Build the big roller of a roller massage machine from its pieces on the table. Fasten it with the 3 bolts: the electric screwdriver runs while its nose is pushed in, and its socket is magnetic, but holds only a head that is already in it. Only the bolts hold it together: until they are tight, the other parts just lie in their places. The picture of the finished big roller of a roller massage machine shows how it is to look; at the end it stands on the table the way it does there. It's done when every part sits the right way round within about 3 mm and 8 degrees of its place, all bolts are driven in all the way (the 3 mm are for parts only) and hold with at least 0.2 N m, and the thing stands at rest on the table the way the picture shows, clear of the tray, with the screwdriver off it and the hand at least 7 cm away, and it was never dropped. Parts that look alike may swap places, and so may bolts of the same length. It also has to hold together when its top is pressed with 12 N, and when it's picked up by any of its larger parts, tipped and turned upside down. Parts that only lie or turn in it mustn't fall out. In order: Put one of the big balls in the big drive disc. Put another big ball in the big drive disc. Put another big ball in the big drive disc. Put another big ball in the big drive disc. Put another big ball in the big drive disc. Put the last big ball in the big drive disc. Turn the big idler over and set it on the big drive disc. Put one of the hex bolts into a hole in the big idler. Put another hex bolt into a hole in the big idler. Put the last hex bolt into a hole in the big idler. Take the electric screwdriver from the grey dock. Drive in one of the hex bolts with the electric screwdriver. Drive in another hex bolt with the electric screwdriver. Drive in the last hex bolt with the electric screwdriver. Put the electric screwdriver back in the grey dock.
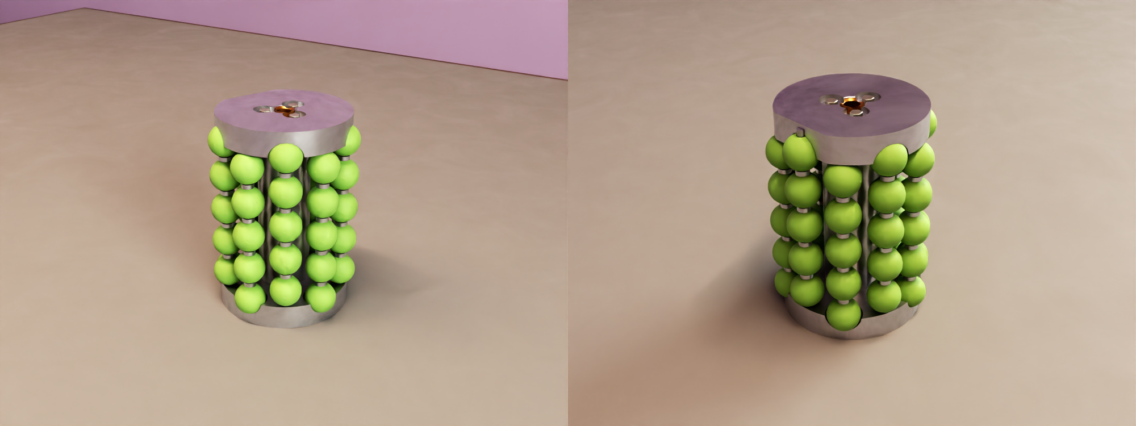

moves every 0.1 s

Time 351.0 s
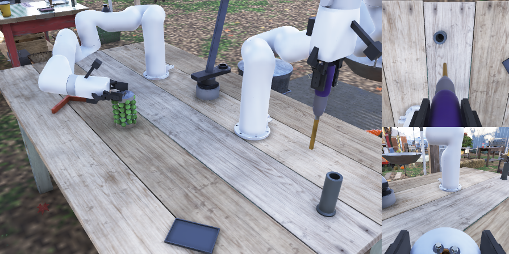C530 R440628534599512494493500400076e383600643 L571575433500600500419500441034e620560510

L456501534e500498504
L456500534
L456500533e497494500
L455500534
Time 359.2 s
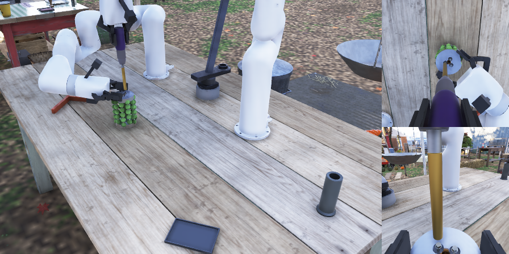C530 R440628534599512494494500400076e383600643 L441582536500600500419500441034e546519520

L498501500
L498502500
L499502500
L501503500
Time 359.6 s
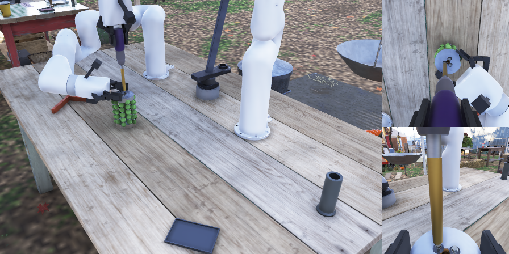C530 R440628534599512494494500400076e383600643 L440583536500600500419500441034e546519520

L501503500
L501501500
L500501500
hold
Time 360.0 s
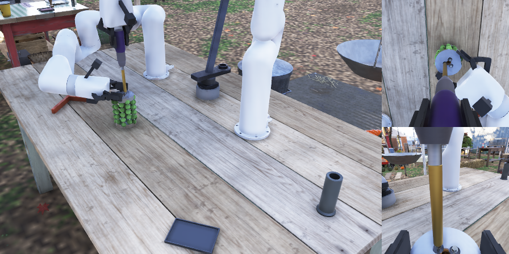C530 R440628534599512494494500400076e383600643 L441584536500600500419500441034e546519520

L499501500
hold
L500500500
hold
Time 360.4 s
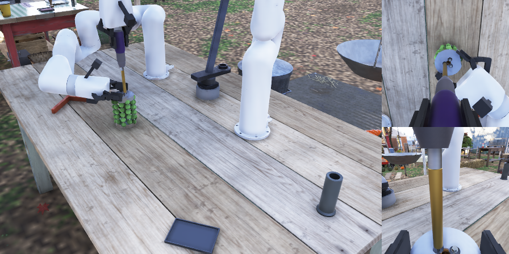C530 R440628534599512494494500400076e383600643 L440585536500600500419500441034e546519520

L500500500
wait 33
L500501500
L500503500
L501504500
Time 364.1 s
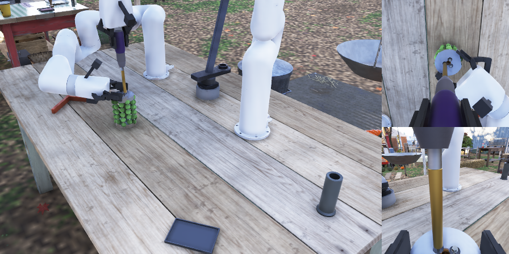C530 R440628534599512494494500400076e383600643 L440585536500600500419500441034e546519520

L501506501
L501507500
L501507500
L501507499
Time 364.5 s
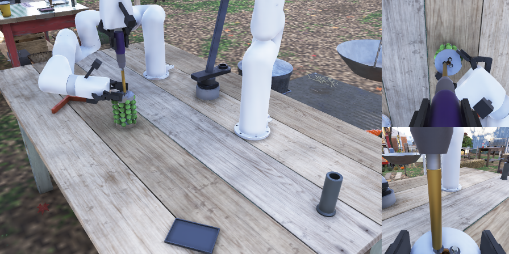C530 R440628534599512494494500400076e383600643 L440585536500600501419500441034e546519520

hold
hold
L500506500
hold
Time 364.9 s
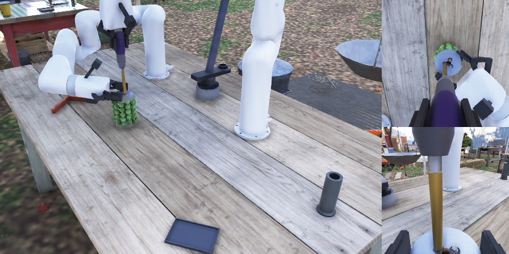C530 R440628534599512494493500400076e383600643 L440586536500600501419500441034e546519520

hold
hold
hold
hold
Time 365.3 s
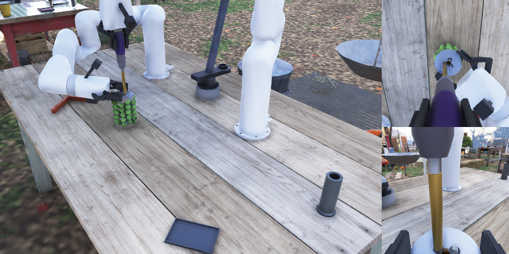C530 R440628534599512494494500400076e383600643 L440586536500600501419500441034e546519520

hold
L501505500
hold
hold
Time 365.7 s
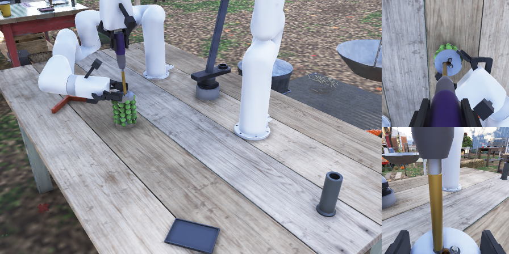C530 R440628534599512494494500400076e383600643 L440586536500600500419500441034e546519520

hold
hold
L501505499
hold
